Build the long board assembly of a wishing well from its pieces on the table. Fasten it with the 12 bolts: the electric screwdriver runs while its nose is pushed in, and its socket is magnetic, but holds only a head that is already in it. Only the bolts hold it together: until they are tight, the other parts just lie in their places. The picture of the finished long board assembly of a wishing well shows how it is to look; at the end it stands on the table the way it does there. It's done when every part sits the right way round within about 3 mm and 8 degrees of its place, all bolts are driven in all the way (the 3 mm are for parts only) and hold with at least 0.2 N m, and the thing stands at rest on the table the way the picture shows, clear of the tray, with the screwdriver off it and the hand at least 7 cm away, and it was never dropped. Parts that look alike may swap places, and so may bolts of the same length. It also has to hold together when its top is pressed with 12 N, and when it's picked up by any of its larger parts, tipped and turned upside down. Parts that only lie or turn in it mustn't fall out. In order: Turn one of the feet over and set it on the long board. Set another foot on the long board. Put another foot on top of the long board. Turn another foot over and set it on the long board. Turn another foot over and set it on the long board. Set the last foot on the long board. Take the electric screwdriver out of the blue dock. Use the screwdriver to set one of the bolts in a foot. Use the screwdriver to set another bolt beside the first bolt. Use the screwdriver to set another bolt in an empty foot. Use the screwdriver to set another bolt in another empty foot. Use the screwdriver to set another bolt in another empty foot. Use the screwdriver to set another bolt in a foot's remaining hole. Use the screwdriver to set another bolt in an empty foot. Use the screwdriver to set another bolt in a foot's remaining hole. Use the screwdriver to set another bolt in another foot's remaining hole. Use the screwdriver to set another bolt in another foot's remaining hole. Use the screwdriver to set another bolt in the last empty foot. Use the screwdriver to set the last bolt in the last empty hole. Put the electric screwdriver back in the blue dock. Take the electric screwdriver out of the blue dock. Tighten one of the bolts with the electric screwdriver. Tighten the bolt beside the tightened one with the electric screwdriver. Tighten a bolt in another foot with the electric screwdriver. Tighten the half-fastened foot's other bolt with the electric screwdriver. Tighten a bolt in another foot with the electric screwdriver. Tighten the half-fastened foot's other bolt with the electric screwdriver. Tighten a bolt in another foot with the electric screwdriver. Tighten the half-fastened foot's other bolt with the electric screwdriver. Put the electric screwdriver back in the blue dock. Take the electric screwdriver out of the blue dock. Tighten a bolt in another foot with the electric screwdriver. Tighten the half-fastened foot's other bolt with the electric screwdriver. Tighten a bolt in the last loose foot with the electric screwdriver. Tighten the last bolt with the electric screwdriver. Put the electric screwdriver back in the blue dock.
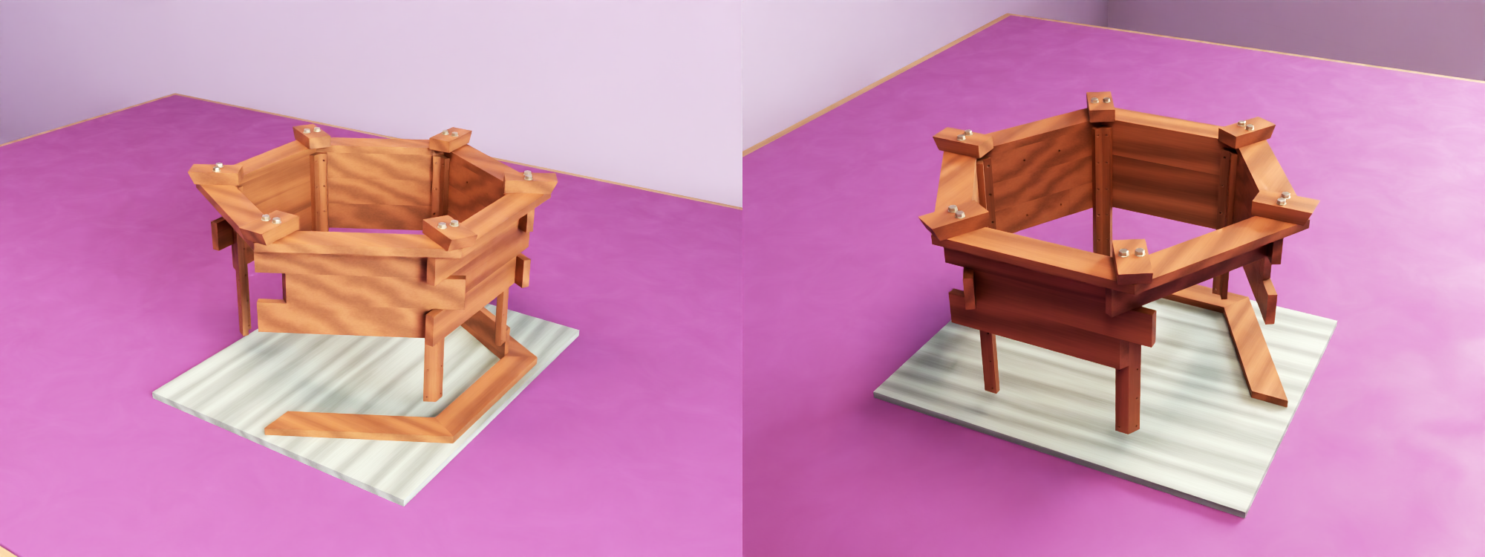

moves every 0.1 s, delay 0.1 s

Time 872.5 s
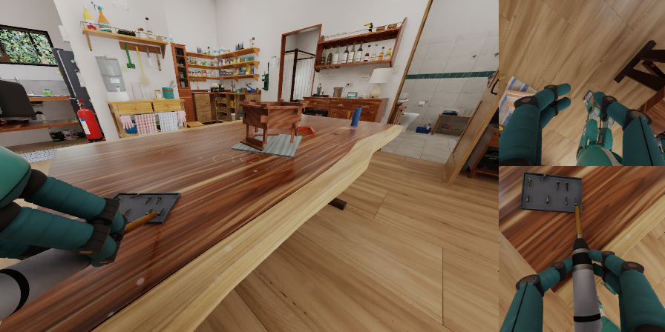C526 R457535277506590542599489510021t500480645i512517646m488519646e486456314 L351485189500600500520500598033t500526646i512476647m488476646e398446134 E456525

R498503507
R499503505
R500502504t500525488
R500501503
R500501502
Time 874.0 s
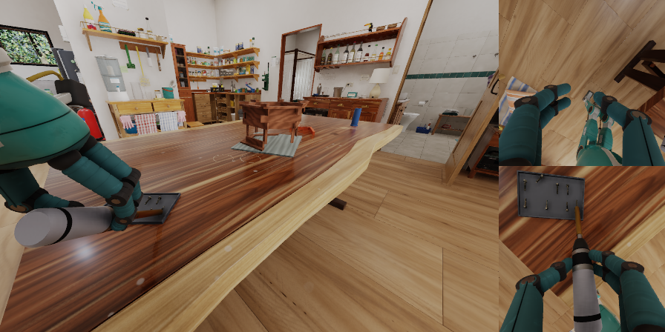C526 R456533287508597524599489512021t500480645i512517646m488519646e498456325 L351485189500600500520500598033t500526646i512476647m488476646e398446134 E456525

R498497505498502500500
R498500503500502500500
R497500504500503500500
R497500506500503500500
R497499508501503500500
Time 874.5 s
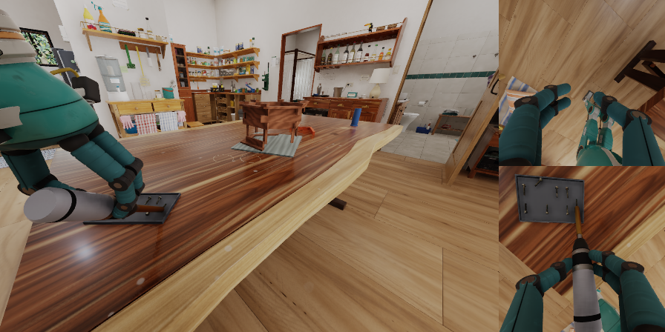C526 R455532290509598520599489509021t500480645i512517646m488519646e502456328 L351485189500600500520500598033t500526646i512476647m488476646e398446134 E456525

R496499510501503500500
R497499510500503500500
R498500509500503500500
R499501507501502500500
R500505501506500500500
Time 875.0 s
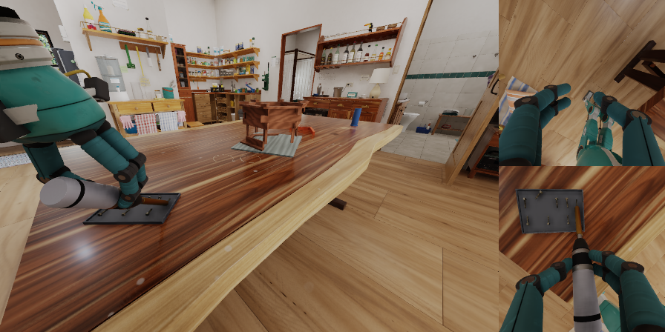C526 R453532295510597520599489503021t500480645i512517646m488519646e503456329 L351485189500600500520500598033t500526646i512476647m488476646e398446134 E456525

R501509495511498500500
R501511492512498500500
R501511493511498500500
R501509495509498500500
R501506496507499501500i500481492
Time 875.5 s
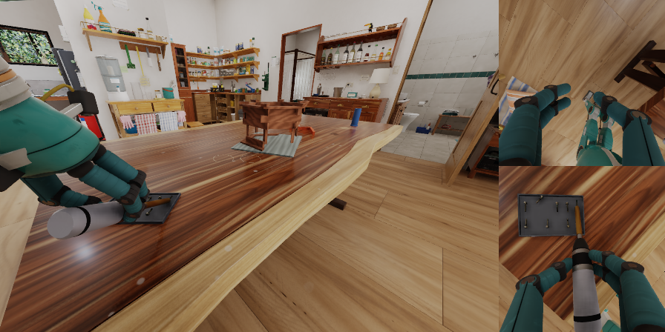C526 R454537293509592537599488504021t500480645i512517646m488519646e496457324 L351485189500600500520500598033t500526646i512476647m488476646e398446134 E456525

R501503498
R500500500501500500500
hold
hold
hold
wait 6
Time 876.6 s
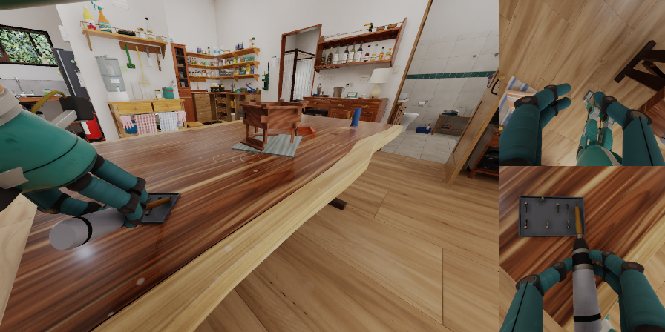C526 R454538292509590542599489504021t500480645i512517646m488519646e493458321 L351485189500600500520500598033t500526646i512476647m488476646e398446134 E456525

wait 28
R501500500
R501500501
R500500502
R500499502
R500499502e500496500
R500499502
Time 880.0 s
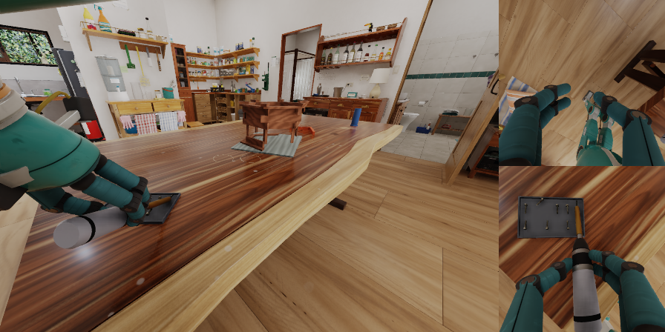C526 R454538293509590542599489504021t500480645i512517646m488519646e494458322 L351485189500600500520500598033t500526646i512476647m488476646e398446134 E456525

hold
R500499501
R500499502
hold
R500500501
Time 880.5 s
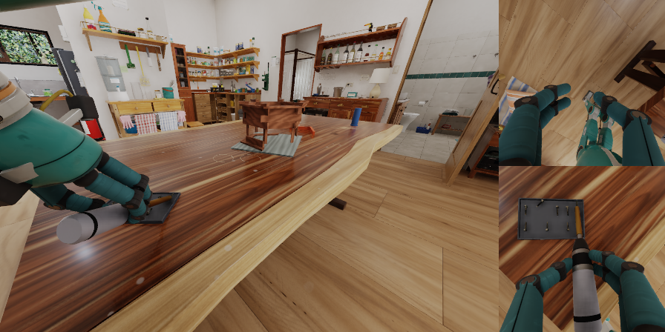C526 R454538294509590542599489504021t500480645i512517646m488519646e494457322 L351485189500600500520500598033t500526646i512476647m488476646e398446134 E456525

hold
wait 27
R500501501502500500500
R500503500503501501500
R500505499504503506500
R501506499504504509500
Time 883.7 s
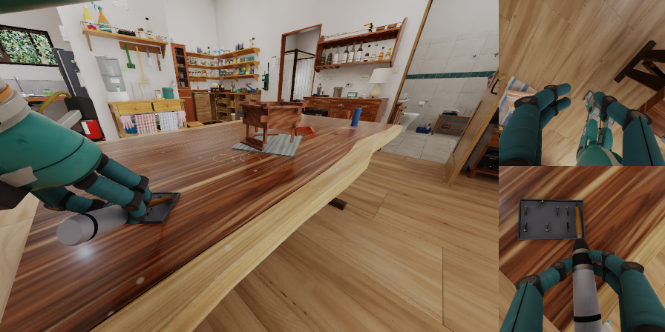C526 R454538294508590544599489503021t500480645i512517646m488519646e493457321 L351485189500600500520500598033t500526646i512476647m488476646e398446134 E456525

R501505500504501502500
R500504500504497492500
R498504500504494487500
R498504500504495487500
R500505500504498495500
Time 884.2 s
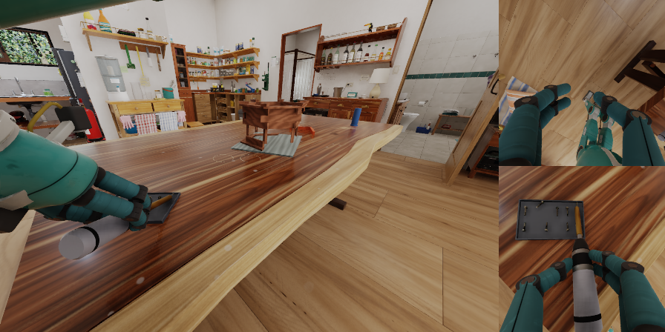C526 R454541293510586550599486504021t500480645i512518646m488519646e489459318 L351485189500600500520500598033t500526646i512476647m488476646e398446134 E456525

R501505500504501505500
R501506500505502508500
R501506500505502506500
hold
hold
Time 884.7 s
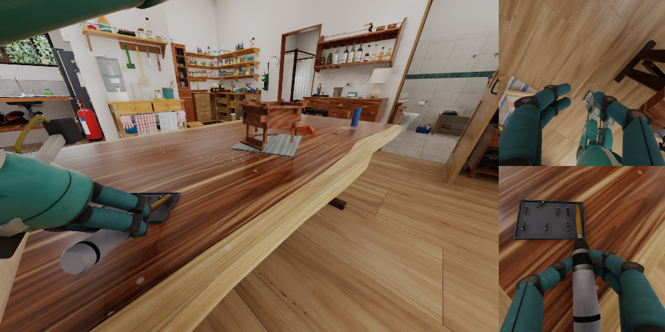C526 R454543292508582557599488502021t500480645i512517646m488519646e486461314 L351485189500600500520500598033t500526646i512476647m488476646e398446134 E456525

R500500500
R500499498
R500498496
R500495494
R499493492
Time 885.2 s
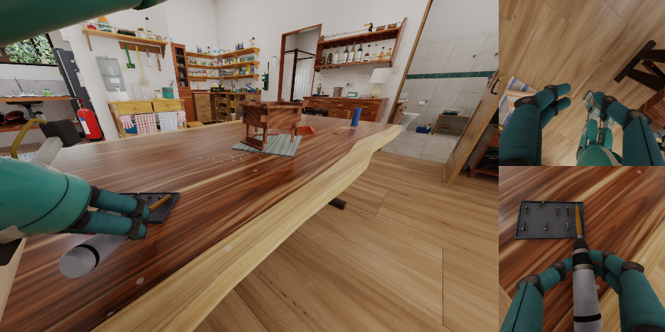C526 R454543291508582557599489502021t500480645i512517646m488519646e485461314 L351485189500600500520500598033t500526646i512476647m488476646e398446134 E456525

R497492490
R493492487
R491492486
R494495491
hold
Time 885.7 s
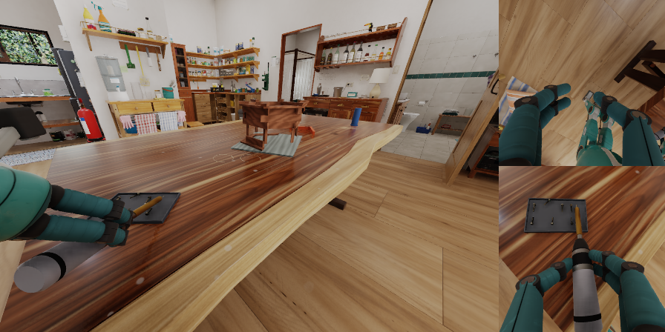C526 R452540285508582557599489502021t500480645i512517646m488519646e482460310 L351485189500600500520500598033t500526646i512476647m488476646e398446134 E456525

hold
hold
hold
R500499499
hold
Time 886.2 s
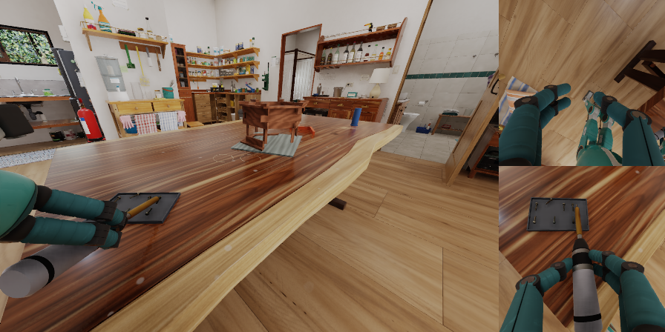C526 R451539285508582557599489502021t500480645i512517646m488519646e482460309 L351485189500600500520500598033t500526646i512476647m488476646e398446134 E456525

hold
hold
hold
hold
hold
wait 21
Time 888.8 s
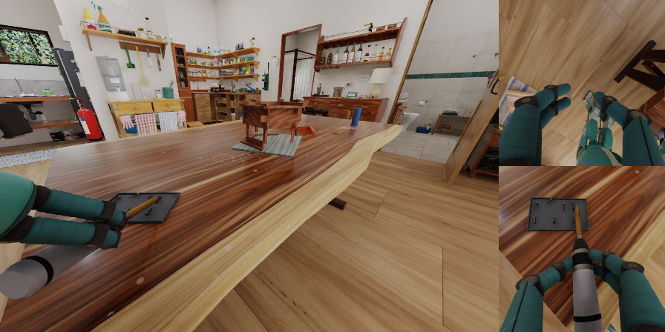C526 R451539285508582557599489502021t500480645i512517646m488519646e482460309 L351485189500600500520500598033t500526646i512476647m488476646e398446134 E456525

hold
hold
hold
hold
hold
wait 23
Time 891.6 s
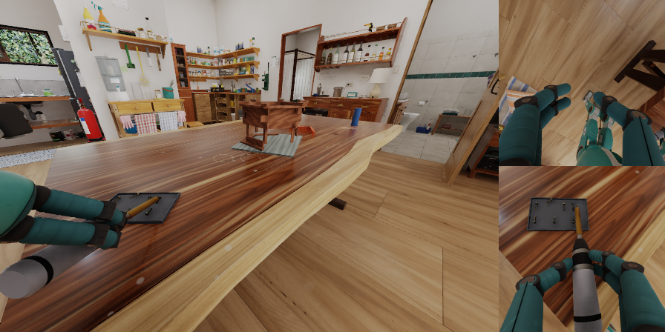C526 R451539285508582557599489502021t500480645i512517646m488519646e482460309 L351485189500600500520500598033t500526646i512476647m488476646e398446134 E456525

hold
hold
hold
hold
hold
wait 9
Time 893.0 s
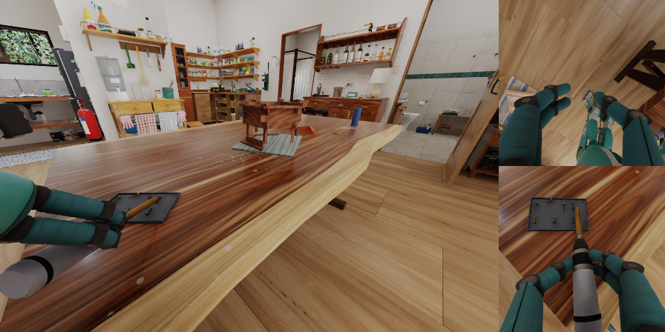C526 R451539285508582557599489502021t500480645i512517646m488519646e482460309 L351485189500600500520500598033t500526646i512476647m488476646e398446134 E456525

hold
hold
hold
hold
hold
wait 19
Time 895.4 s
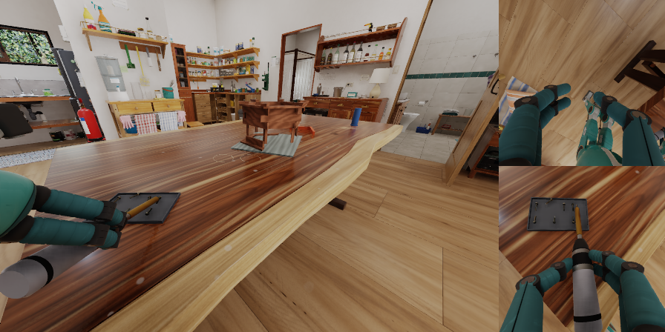C526 R451539285508582557599489502021t500480645i512517646m488519646e482460309 L351485189500600500520500598033t500526646i512476647m488476646e398446134 E456525

hold
hold
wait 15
R500497500
R501487501499501500500
R502476504497502500500
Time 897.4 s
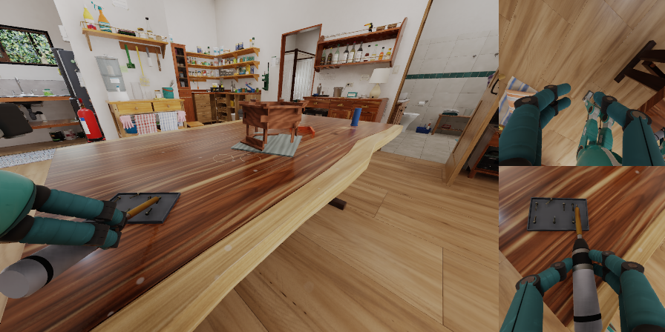C526 R451539285508582557599489502021t500480645i512517646m488519646e482460309 L351485189500600500520500598033t500526646i512476647m488476646e398446134 E456525

R503465512492503500500
R507459520488505500500
R513460529486507501500e543474534
R517463535485509501500
R518466538486509501500
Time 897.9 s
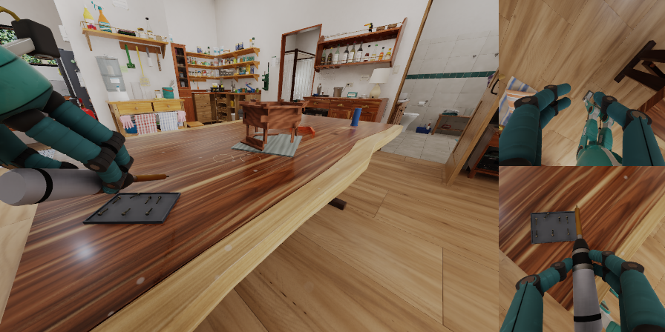C526 R454521293511590542599489496021t500480645i512517646m488519646e496448322 L351485189500600500520500598033t500526646i512476647m488476646e398446134 E456525

R518468540486510501500
R518470542486511502500
R519472542487512503500
R520473541488513503500
R521473541488513503500
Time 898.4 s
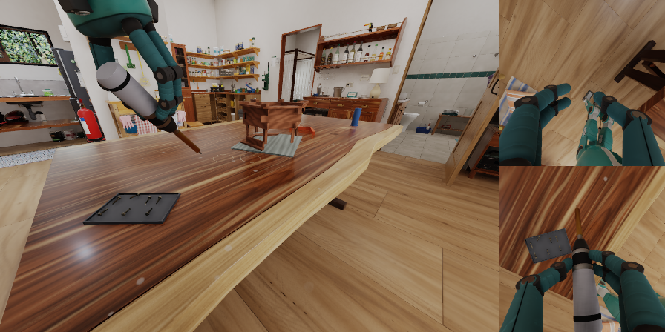C526 R464505314513598514597490479021t500480645i512517646m488519646e525443336 L351485189500600500520500598033t500526646i512476647m488476646e398446134 E456525

R521475541489514504500
R522476542490515505500t500525489e538495502
R523476542490515505500
R523476542491516505500
R524478542492517505500
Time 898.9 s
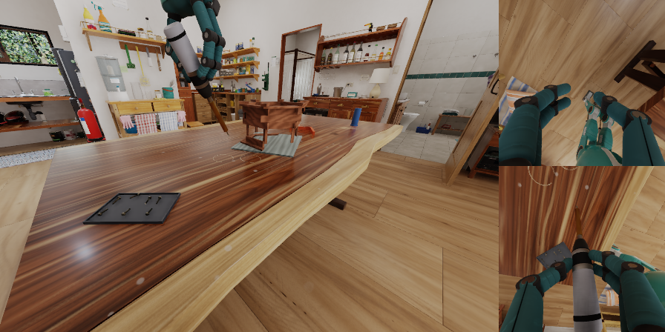C526 R476491336506599490589490456021t500480645i512517646m488519646e547441339 L351485189500600500520500598033t500526646i512476647m488476646e398446134 E456525

R526477543492518506500
R527478542493519507500
R528480541494520507500
R529480539495520506500
R530480538496521506500
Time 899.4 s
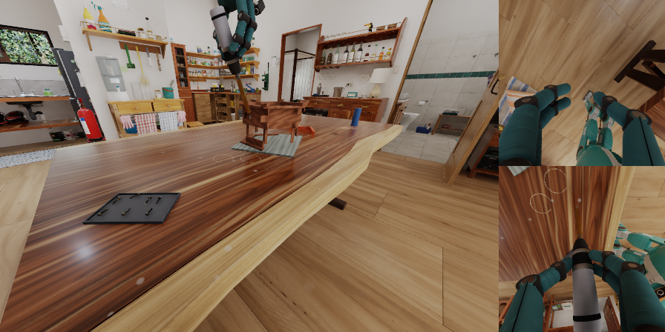C526 R489479359488596476570492429021t500480645i512517646m488519646e559441338 L351485189500600500520500598033t500526646i512476647m488476646e398446134 E456525

R532481538496522507500e517495495
R534482537497523507500
R535483535498524507500
R536487533498525506500
R536484531500526507500
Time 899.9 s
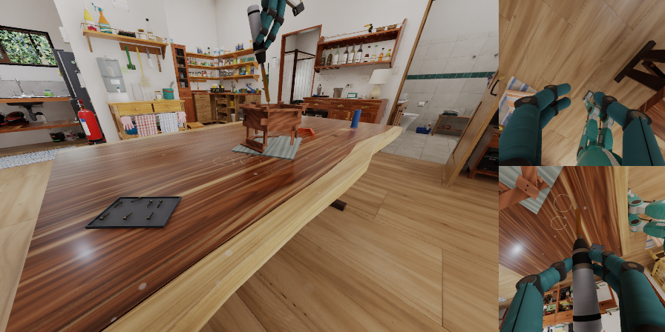C526 R506472380466592479536492407021t500480645i512517646m488519646e568442335 L351487189501600500520500598033t500526646i512476647m488476646e398448134 E456525

R537486530500527507500
R537489529500527506500
R534492528501527505500
R532494525502527504500
R532495523502527504500
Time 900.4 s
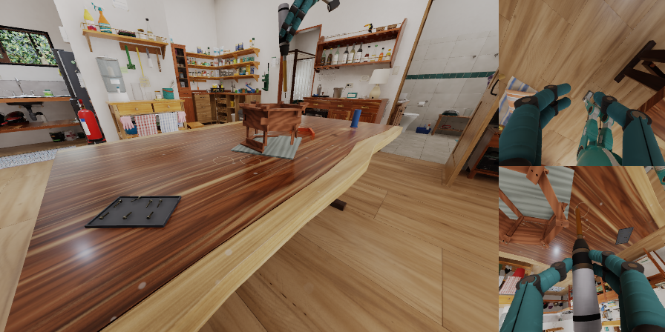C526 R525465397449586500488493401021t500480645i512517646m488519646e579441331 L351487189500600500520500598033t500526646i512476647m488476646e398448134 E456525

R530497522502527504500
R528499521502526503500
R524500518502523502500e513503491
R520502515502521501500
R515506510502517501500
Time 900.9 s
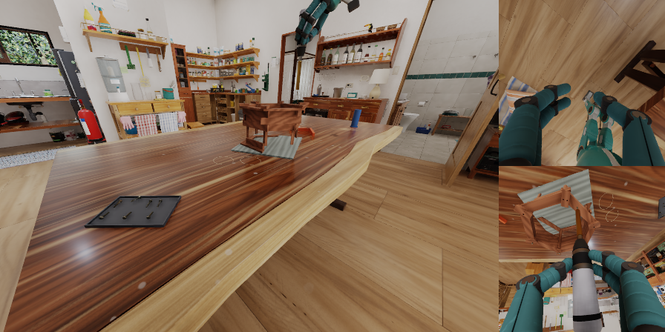C526 R541464410451583528443494418021t500480645i512517646m488519646e589441326 L351486189500600500520500598033t500526646i512476647m488476646e398447134 E456525

R511508506502513501500
R506513504500508500500
R503512503
R500507501
hold
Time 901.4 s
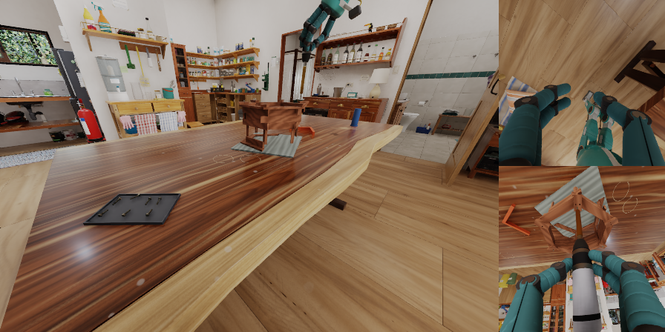C526 R546468414457582539427494431021t500480645i512517646m488519646e593441323 L351485189500600500520500598033t500526646i512476647m488476646e398446134 E456525

hold
hold
hold
hold
hold
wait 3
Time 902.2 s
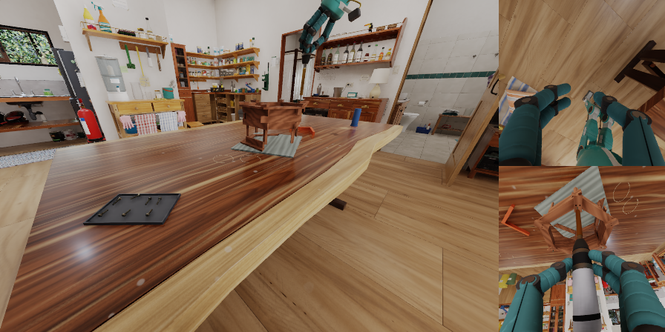C526 R546469414457582539428494431021t500480645i512517646m488519646e593441323 L351485189500600500520500598033t500526646i512476647m488476646e398446134 E456525

hold
hold
hold
hold
hold
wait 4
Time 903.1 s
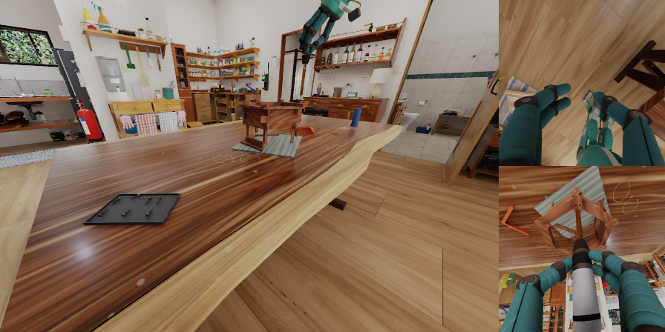C526 R546469414457582539428494431021t500480645i512517646m488519646e593441323 L351485189500600500520500598033t500526646i512476647m488476646e398446134 E456525

hold
hold
hold
hold
hold
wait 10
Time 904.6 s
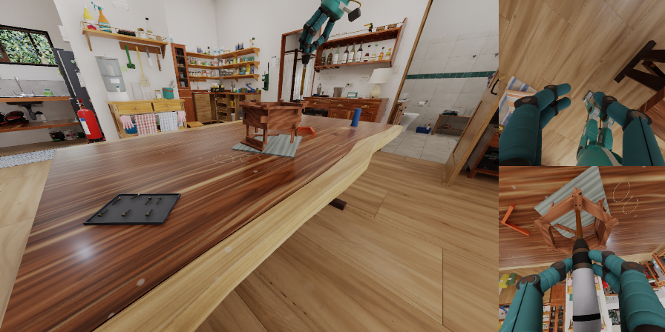C526 R546469414457582539428494431021t500480645i512517646m488519646e593441323 L351485189500600500520500598033t500526646i512476647m488476646e398446134 E456525

hold
hold
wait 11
R501500500
R503500501
R503501501
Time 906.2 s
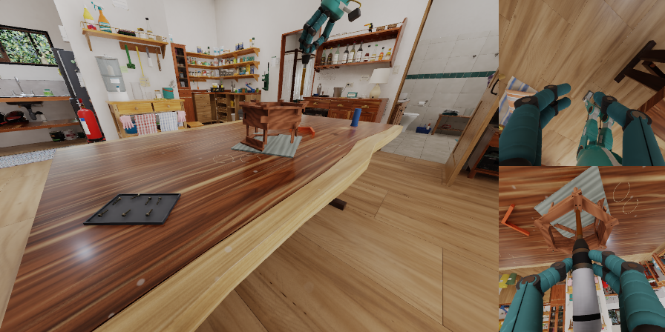C526 R546469414457582539428494431021t500480645i512517646m488519646e593441323 L351485189500600500520500598033t500526646i512476647m488476646e398446134 E456525

R502501500
hold
hold
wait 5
R500500500
hold
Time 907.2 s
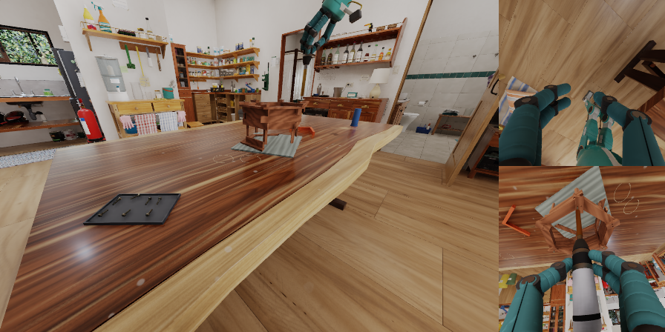C526 R547469414457582539428494431021t500480645i512517646m488519646e593441323 L351485189500600500520500598033t500526646i512476647m488476646e398446134 E456525

hold
hold
hold
hold
hold
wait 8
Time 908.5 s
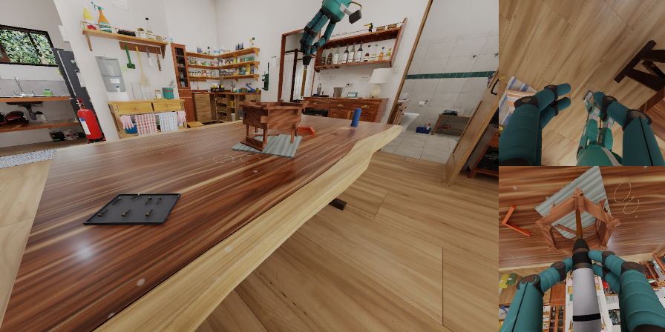C526 R547470414457582539428494431021t500480645i512517646m488519646e593441323 L351485189500600500520500598033t500526646i512476647m488476646e398446134 E456525

hold
hold
hold
hold
hold
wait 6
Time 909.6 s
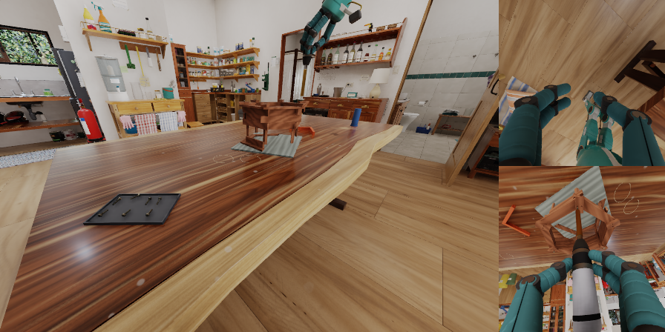C526 R547470414457582539428494431021t500480645i512517646m488519646e593441323 L351485189500600500520500598033t500526646i512476647m488476646e398446134 E456525

hold
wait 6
R500500499
R500502499
R500503500
R499503500
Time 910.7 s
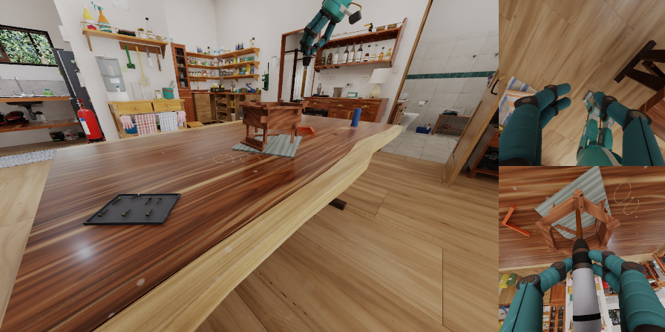C526 R547470414457582539428494431021t500480645i512517646m488519646e594441323 L351485189500600500520500598033t500526646i512476647m488476646e398446134 E456525

R499503500
R500503500
R501503499
R501504499
R500504500
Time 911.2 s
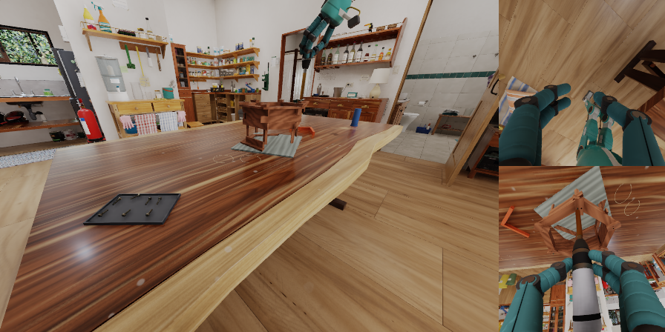C526 R547472414457582539428494431021t500480645i512517646m488519646e594441322 L351485189500600500520500598033t500526646i512476647m488476646e398446134 E456525

R500504500
R500504499
R500503499
R500503499
R500504500
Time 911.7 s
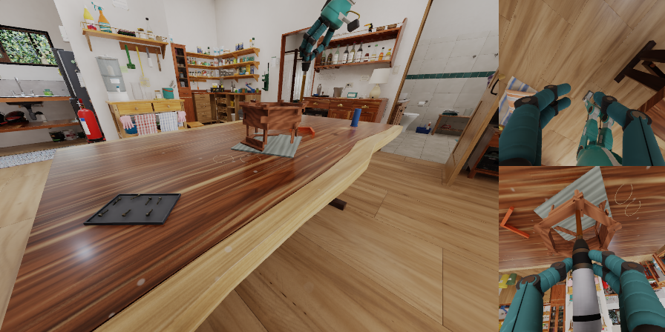C526 R547474414457581539428495431021t500480645i512517646m488519646e595441322 L351485189500600500520500598033t500526646i512476647m488476646e398446134 E456525

hold
hold
R500504500
hold
R500504501
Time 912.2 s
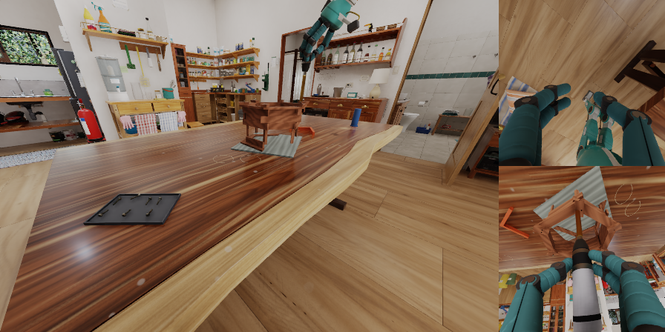C526 R547474414457581539428495431021t500480645i512517646m488519646e595441322 L351485189500600500520500598033t500526646i512476647m488476646e398447134 E456525

R500504501
hold
hold
hold
hold
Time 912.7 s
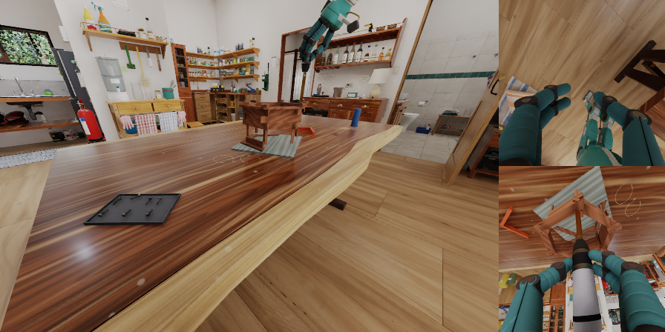C526 R547475414457581539428494431021t500480645i512517646m488519646e595441322 L351485189500600500520500598033t500526646i512476647m488476646e398447134 E456525

hold
hold
hold
hold
hold
R501500500
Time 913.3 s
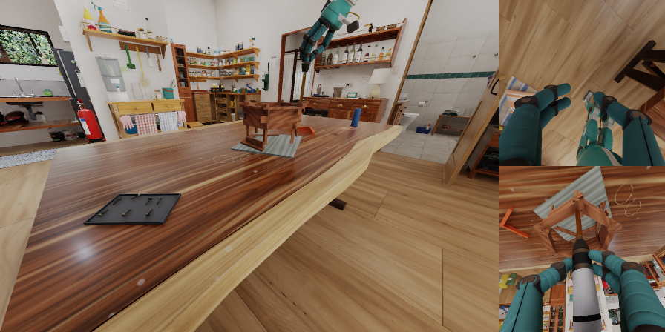C526 R547475414457581539428494431021t500480645i512517646m488519646e595441322 L351485189500600500520500598033t500526646i512476647m488476646e398446134 E456525

R500497500
R500494501
R498490501t500525488
R497486502
R497488502
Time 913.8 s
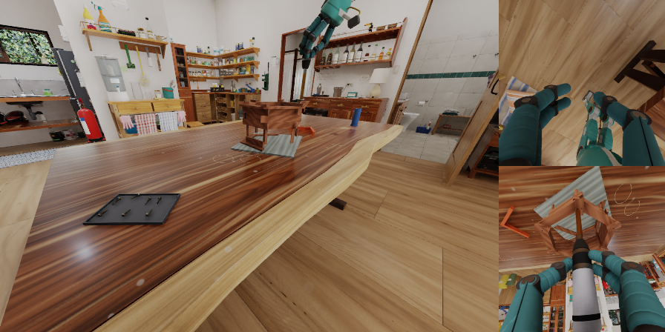C526 R546472414457582538428494431021t500480645i512517646m488519646e594441322 L351485189500600500520500598033t500526646i512476647m488476646e398446134 E456525

R497491502
R498494502
hold
hold
hold
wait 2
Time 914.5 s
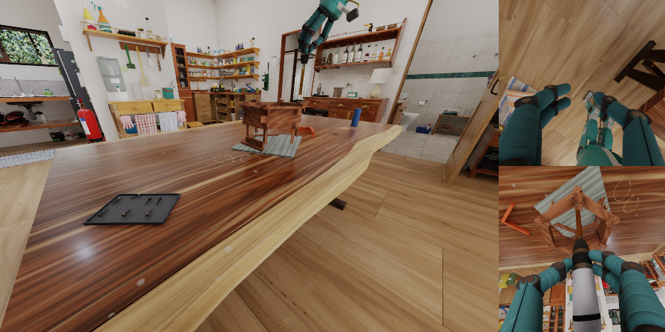C526 R545468415457582539428494431021t500480645i512517646m488519646e592441324 L351485189500600500520500598033t500526646i512476647m488476646e398446134 E456525

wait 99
R500498499500499500500
R497490498500497500500
R494482495500493500500
R486484488499485499500
R478491481498478498500
